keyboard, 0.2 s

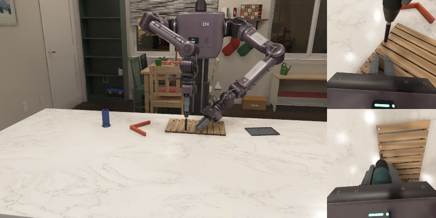R 117 375 1222, -1 100 0, 16 0 99, 33. L 182 484 1238, -73 63 -28, -35 0 94, 12. Base. Camera 1273, 0 30 95, 100 0 0

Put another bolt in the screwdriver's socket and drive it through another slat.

R> x33
